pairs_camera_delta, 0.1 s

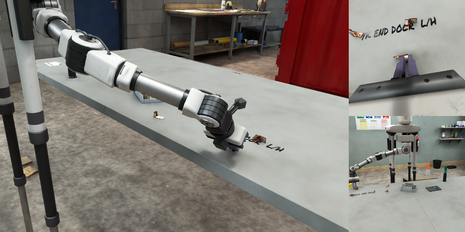R 181 91 919, 40 46 79, 80 25 -54, 9. Base. Camera 1210, 4 -92 -38

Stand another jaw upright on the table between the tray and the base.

position x=-6 y=-32 z=-3 rotation rx=-1.5 ry=+0.5 rz=+1.3 grip=-9 | base forward=+0 left=+0 turn_left=+0.0
